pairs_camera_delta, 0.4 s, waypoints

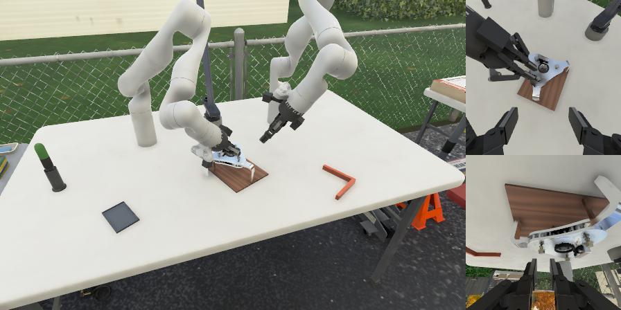R 1 -15 972, 47 29 83, -74 -39 55, 21. L 122 -75 912, -48 54 69, 46 -51 73, 76. Camera 679, 0 -82 -58

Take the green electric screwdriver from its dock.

R: position x=-155 y=-22 z=-29 rotation rx=-7.8 ry=-4.0 rz=+5.9 grip=+30 | L: position x=+0 y=+0 z=+0
